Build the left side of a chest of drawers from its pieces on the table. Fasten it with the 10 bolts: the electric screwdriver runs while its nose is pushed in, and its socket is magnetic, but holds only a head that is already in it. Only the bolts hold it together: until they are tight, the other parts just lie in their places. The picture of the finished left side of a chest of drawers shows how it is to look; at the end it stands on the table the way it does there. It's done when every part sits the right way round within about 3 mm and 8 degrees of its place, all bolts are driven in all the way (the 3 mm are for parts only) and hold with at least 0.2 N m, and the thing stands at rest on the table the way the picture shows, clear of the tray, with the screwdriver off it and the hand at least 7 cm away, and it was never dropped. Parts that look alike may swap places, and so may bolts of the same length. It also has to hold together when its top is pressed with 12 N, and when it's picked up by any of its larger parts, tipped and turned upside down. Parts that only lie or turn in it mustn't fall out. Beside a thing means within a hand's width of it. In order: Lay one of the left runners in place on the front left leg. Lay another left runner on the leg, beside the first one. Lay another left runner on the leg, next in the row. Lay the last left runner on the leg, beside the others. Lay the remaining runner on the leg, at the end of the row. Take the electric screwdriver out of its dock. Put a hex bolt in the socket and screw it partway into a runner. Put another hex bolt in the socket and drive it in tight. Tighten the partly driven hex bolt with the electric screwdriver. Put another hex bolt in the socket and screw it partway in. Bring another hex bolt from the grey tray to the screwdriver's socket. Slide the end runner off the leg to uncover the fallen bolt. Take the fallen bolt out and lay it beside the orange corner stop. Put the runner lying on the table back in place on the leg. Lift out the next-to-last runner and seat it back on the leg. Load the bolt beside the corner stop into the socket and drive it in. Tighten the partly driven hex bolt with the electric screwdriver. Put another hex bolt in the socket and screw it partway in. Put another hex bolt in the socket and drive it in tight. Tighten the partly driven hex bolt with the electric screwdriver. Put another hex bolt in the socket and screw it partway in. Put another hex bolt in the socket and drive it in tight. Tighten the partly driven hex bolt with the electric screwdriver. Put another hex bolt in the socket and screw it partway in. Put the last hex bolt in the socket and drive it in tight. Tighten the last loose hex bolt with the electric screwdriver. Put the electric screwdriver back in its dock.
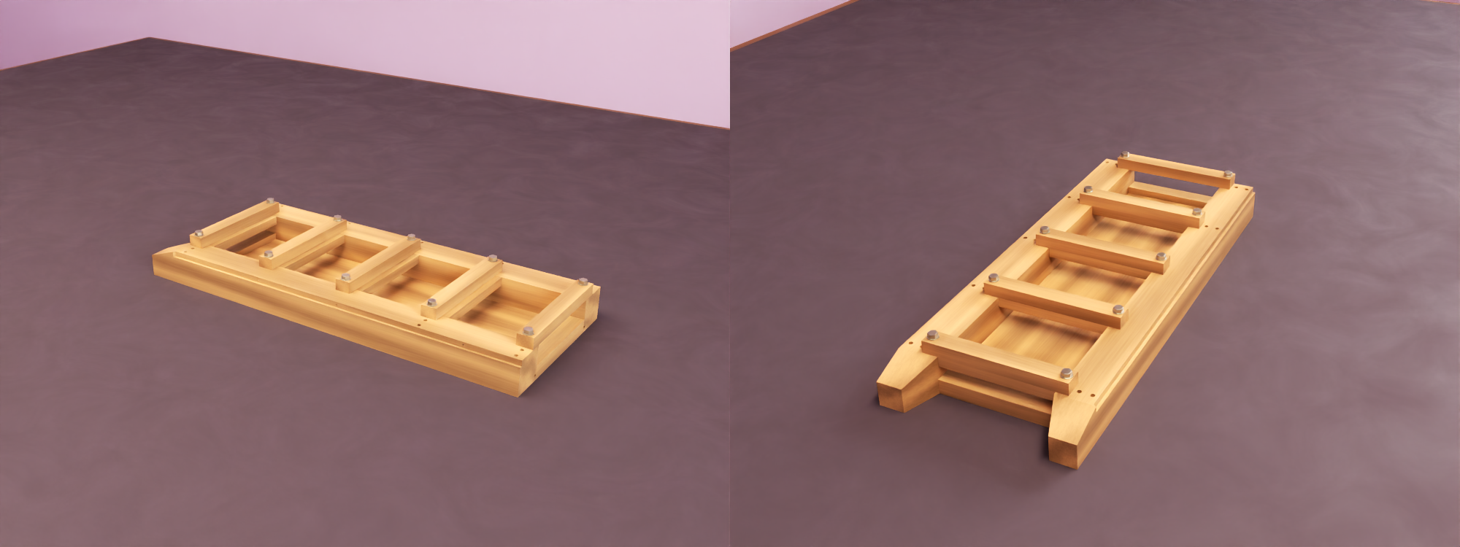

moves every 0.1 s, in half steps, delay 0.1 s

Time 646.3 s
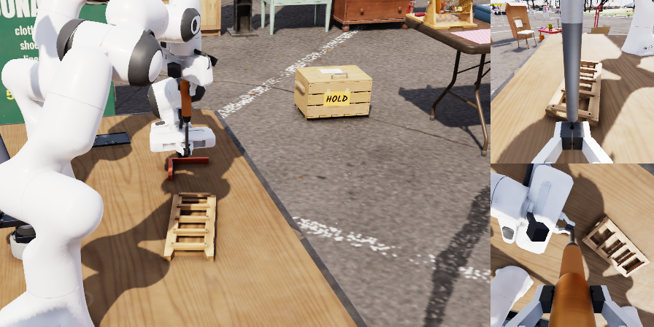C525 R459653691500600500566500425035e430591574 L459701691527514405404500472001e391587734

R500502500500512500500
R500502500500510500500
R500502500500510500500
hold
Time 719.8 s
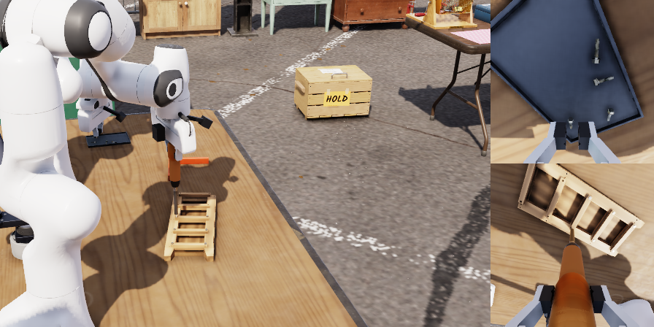C525 R456677634501600501550500413035e413569539 L372726782500600500477500403012e368577733

R500510500
R500516500
R500514500
R500512500
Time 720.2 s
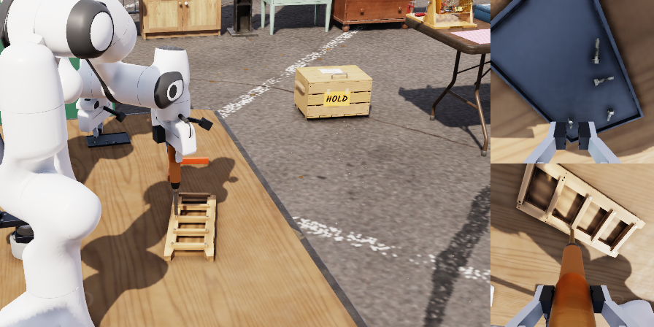C525 R456678635501600500550500413035e413569540 L372726782500600500477500403012e368577733

hold
hold
R500510498500500498500
hold
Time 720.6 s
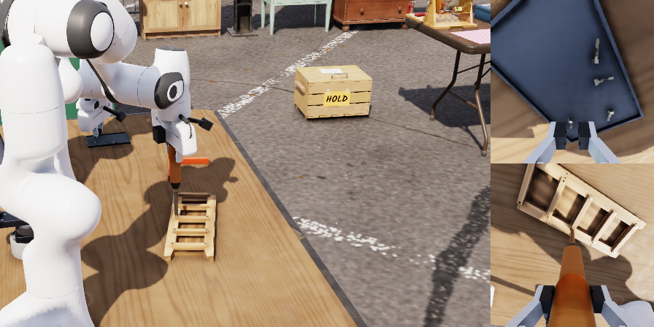C525 R456679635501600501550500413035e414569540 L372726782500600500477500403012e368577733

hold
hold
hold
hold
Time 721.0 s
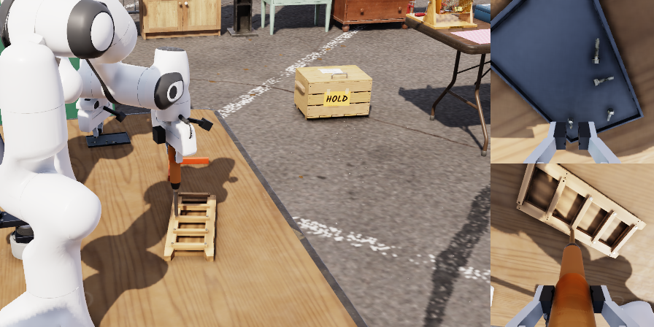C525 R456679635501600501550500413035e414569540 L372726782500600500477500403012e368577733

hold
hold
hold
hold
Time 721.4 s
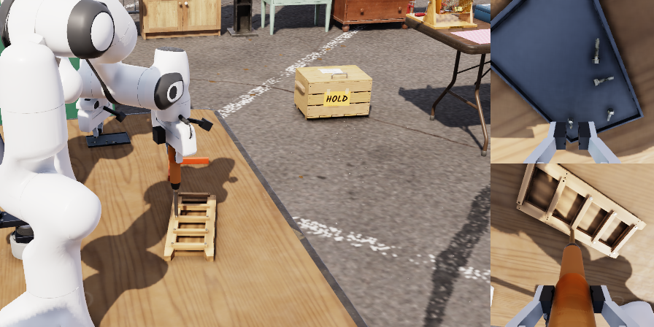C525 R456679635501600501550500413035e414569540 L372726782500600500477500403012e368577733

hold
hold
hold
hold
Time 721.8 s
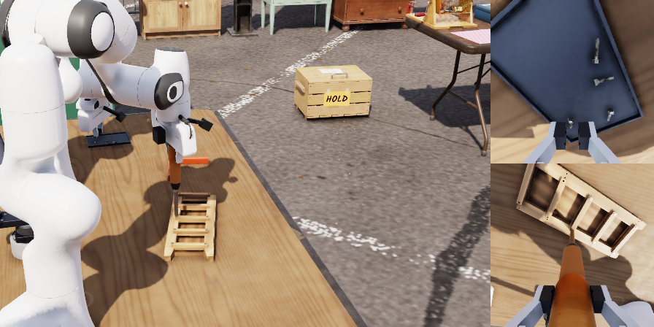C525 R456679635501600501550500413035e414569540 L372726782500600500477500403012e368577733

hold
hold
hold
hold
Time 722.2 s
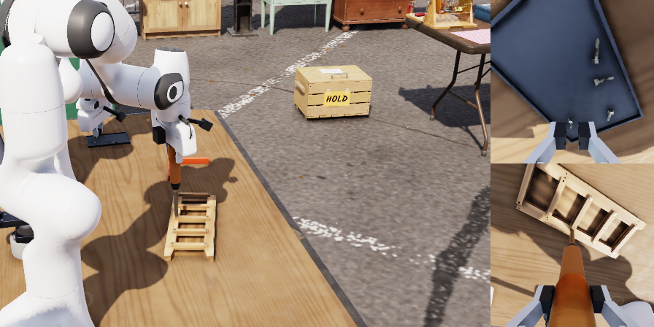C525 R456679635501600501550500413035e414569540 L372726782500600500477500403012e368577733

hold
hold
hold
hold
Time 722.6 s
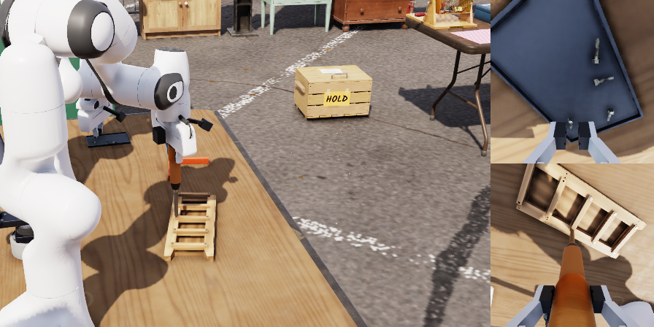C525 R456679635501600501550500413035e414569540 L372726782500600500477500403012e368577733

hold
hold
hold
hold
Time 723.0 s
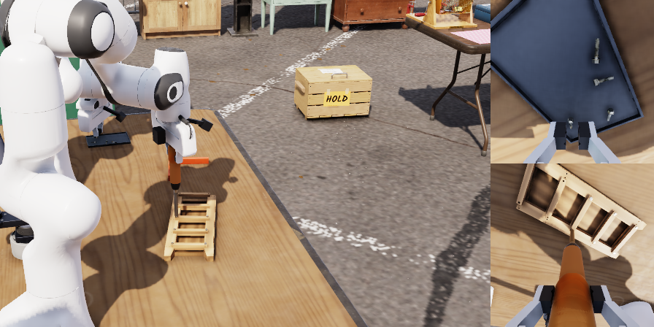C525 R456679635501600501550500413035e414569540 L372726782500600500477500403012e368577733

hold
hold
hold
hold
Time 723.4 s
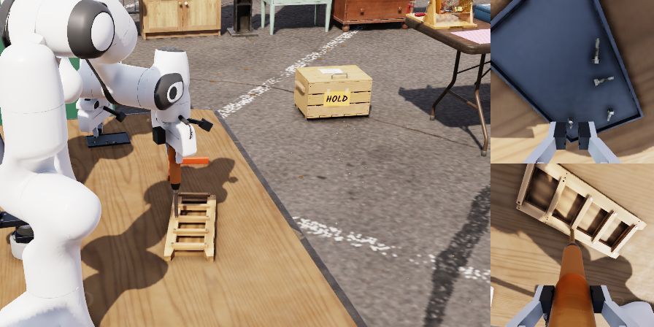C525 R456679635501600501550500413035e414569540 L372726782500600500477500403012e368577733

hold
hold
hold
hold
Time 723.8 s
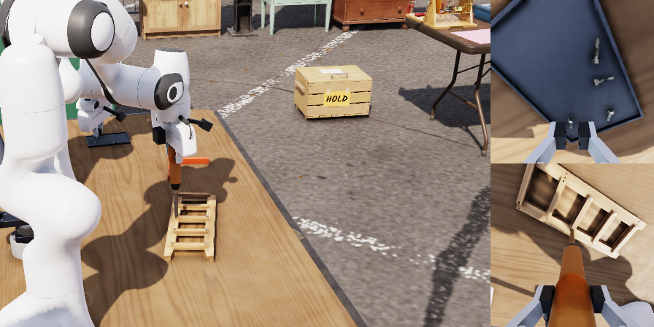C525 R456679635501600501550500413035e414569540 L372726782500600500477500403012e368577733

hold
hold
hold
hold
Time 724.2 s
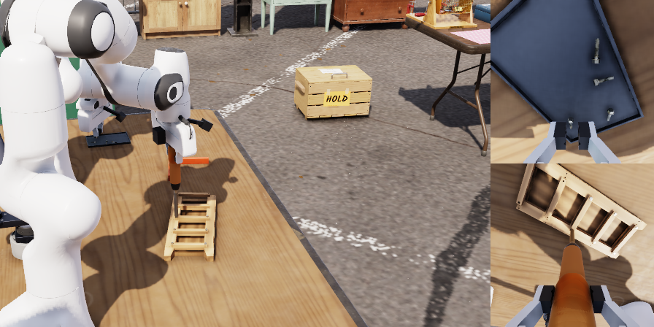C525 R456679635501600501550500413035e414569540 L372726782500600500477500403012e368577733

hold
hold
hold
hold
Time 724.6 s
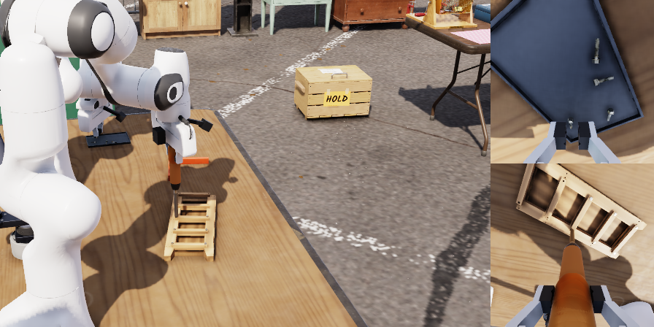C525 R456679635501600501550500413035e414569540 L372726782500600500477500403012e368577733

hold
hold
L500502500
R500508500 L500508500
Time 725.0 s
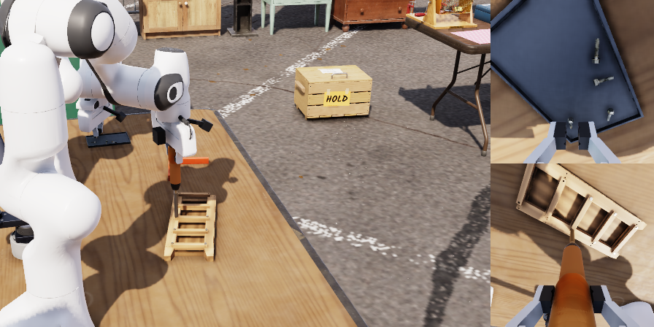C525 R456679635501600501550500413035e414569540 L372727782500600500477500403012e368577733

L500514502500498500500
L499512504
L500508502
R498508498 L500506500
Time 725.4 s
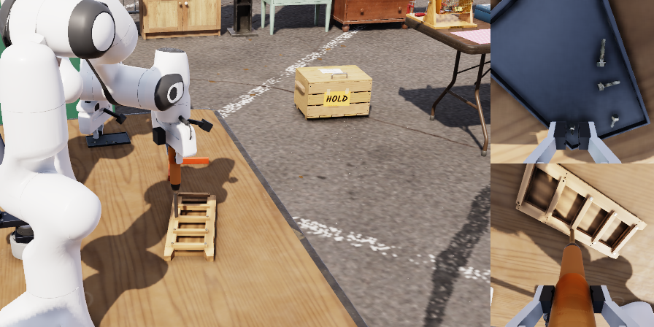C525 R456679635501600501550500414035e414569541 L372729783500600500478500403012e368579736

L500506500
L500504500
L500504500
hold
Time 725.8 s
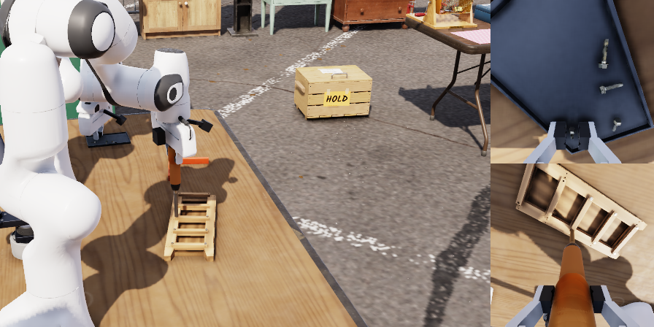C525 R456680635501600501550500413035e414569540 L372730783500600500478500402012e369580737

L500502500500500500489
hold
hold
R500508500
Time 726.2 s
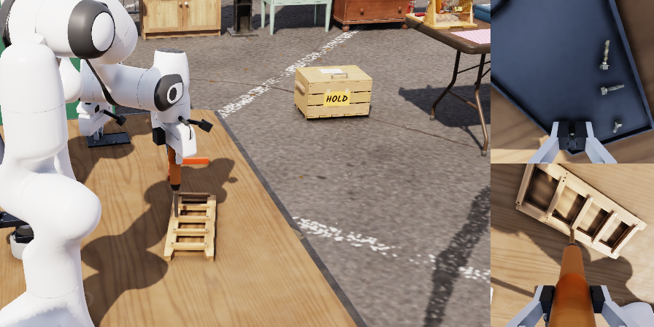C525 R456680635501600501550500413035e414569540 L372730783500600500478500402006e369580737

hold
hold
hold
R498508498
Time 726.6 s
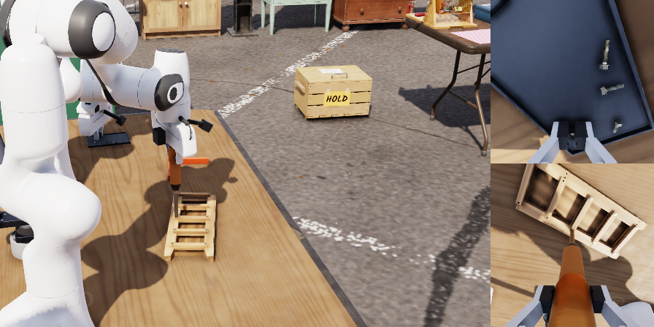C525 R456680635501600501550500413035e414569541 L372730783500600500478500402006e369580737

hold
L500498500
L500496498
R500510498 L503496496
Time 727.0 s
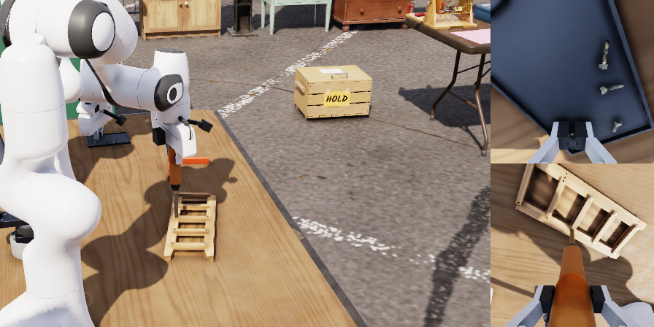C525 R456680635501600501550500413035e414569541 L372730783500600500478500402006e368580737

L503496494
L506498491
L506500489
L506502491
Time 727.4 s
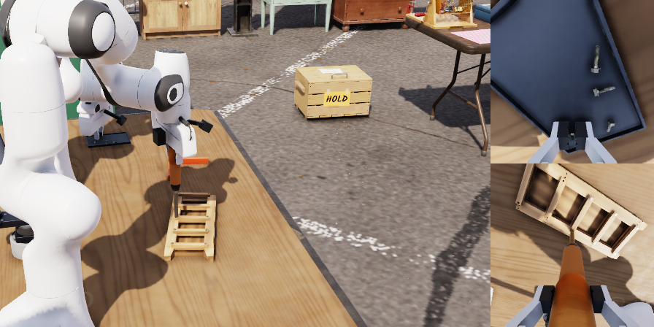C525 R456680635501600501550500413035e414569541 L373729781500600500478500402006e369579736

L503502494
hold
L500504498
hold
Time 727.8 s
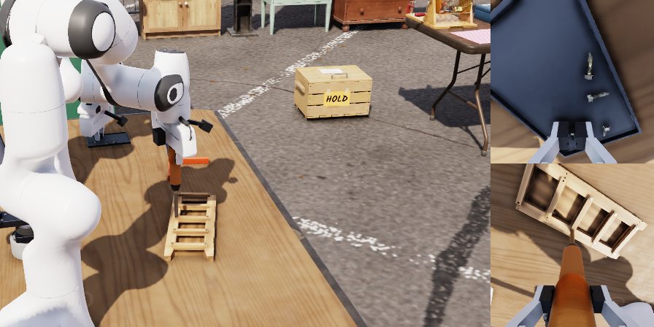C525 R456680635501600501550500413035e414569541 L373730780500600500478500402006e369579736

R498510500 L500502500500500500515
L500500500500500500506
L500500500
R500510498
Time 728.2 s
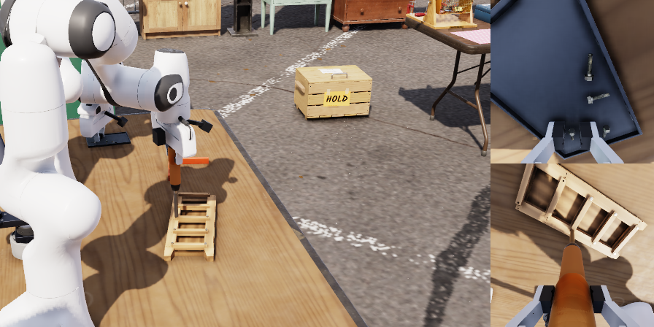C525 R456680635501600501550500413035e414569541 L373730780500600500478500402013e369580736

hold
hold
hold
L500496500
L500490500
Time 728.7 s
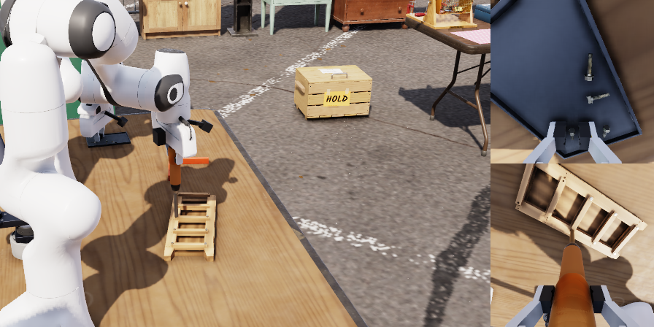C525 R456680635501600501550500413035e414569541 L373730780500600500478500402012e369579736

L500486500
L500486500500500500503
L491490502
L483492505
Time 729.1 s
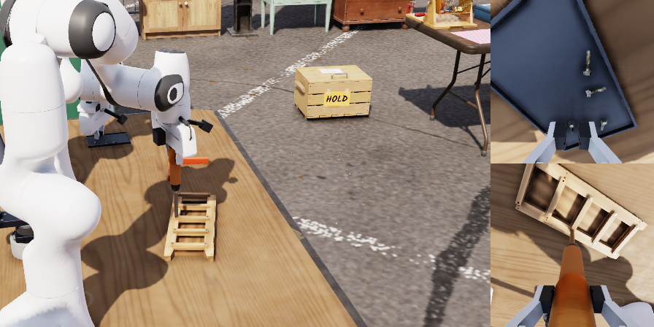C525 R456680635501600501550500413035e414569541 L373727780500600500478500403012e369577733

L478496506500500500495
L479498504
L485500503
hold
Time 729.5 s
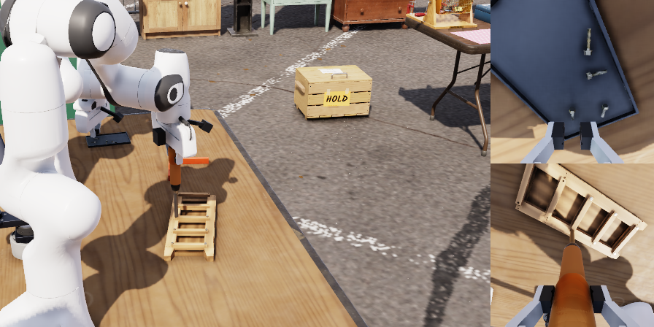C525 R456680635501600501550500413035e414569541 L369727781500600500478500403010e367577733

hold
hold
hold
hold
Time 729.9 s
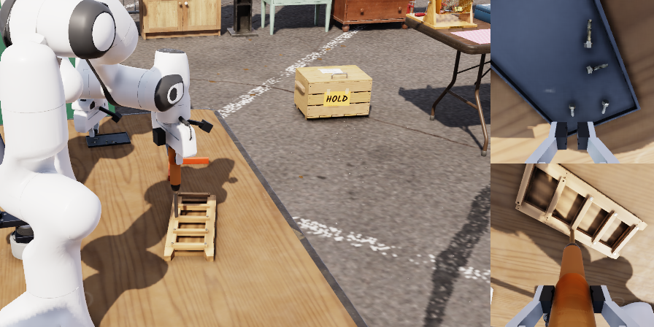C525 R456680635501600501550500413035e414569541 L369727781500600500478500403010e367577733

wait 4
Le553506490
hold
L504500499500500500500
hold
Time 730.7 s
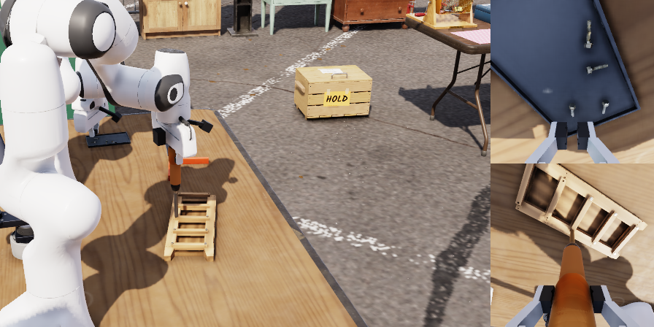C525 R456680635501600501550500413035e414569541 L368726781501600500478500402010e373578732

L500502500
hold
L500500500
hold
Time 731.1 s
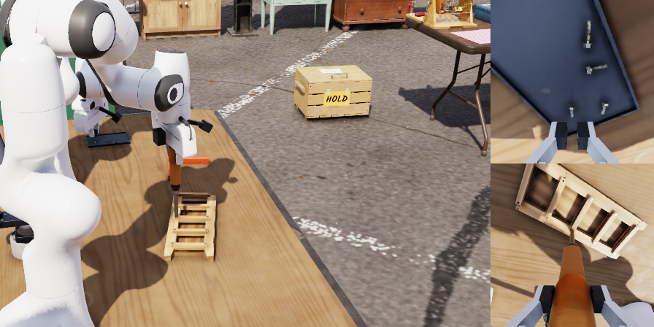C525 R456680635501600501550500413035e414569541 L369727781500600500478500403010e373578732

hold
hold
R504506499502500502500
R515496499500500508500
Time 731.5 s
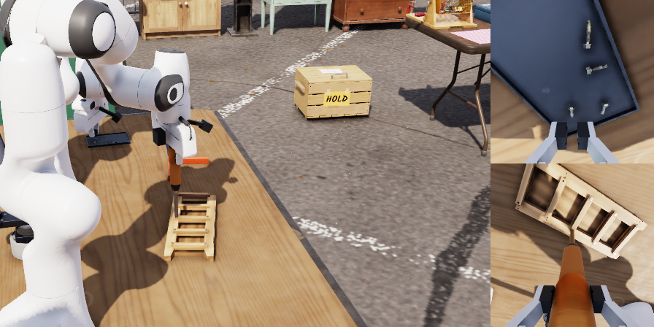C525 R456680635501600501550500413035e414569541 L369727781500600500478500402010e373578732

R531494500501500516500
R549502501501502527500
R563504502500502533500
R565510500499502535500
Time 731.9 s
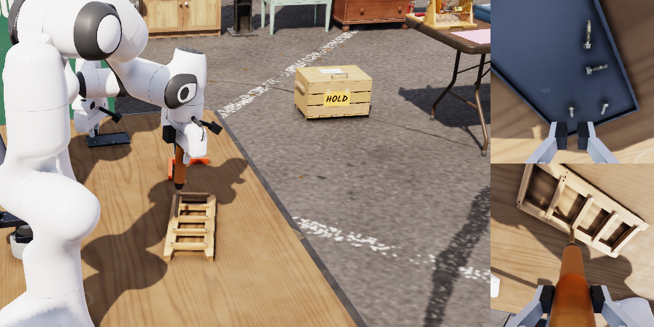C525 R463679635483599500549509414034e421572545 L369727781500600500478500402010e373578732

R563514500500502533500
R559520499500502533500
R545514499499500526500
R523502498499500514500
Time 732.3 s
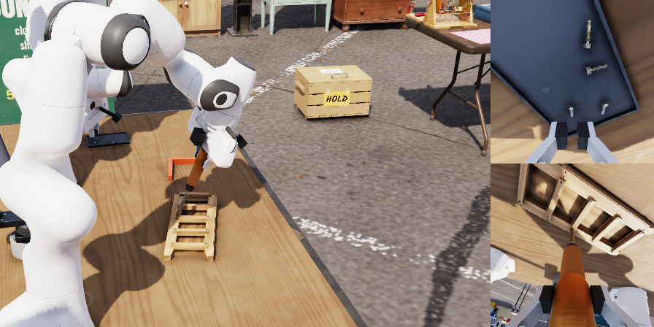C525 R476683635458591500545521413034e434578553 L369727781500600500478500402010e373578732

R504492499
R502486498
R507476497500502498500
R506460499500500490500
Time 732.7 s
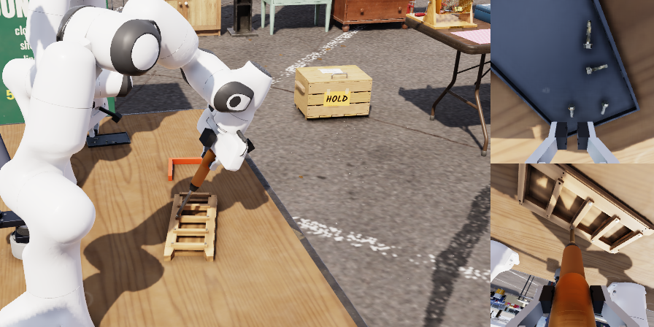C525 R477681635455589500544522413034e434578552 L369727781500600500478500402010e373578732

R504446501500500480500
R500442502500500467500
R498456500502500460500
R494484499500498457500
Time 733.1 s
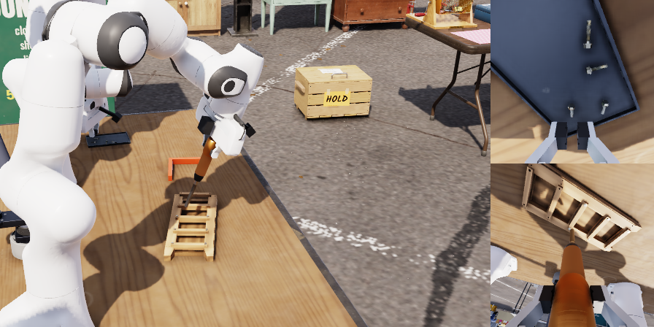C525 R478671635472596500547514413034e425572546 L369727781500600500478500402010e373578732

R494510501499498461500
R493526503502500470500
R496528501502500480500
R498522502500500490500
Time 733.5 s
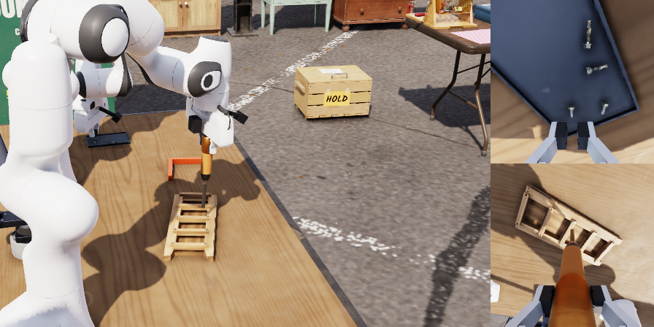C525 R477673635498600501549502413034e420571543 L369727781500600500478500402010e373578732

R500512500
hold
hold
R500498500
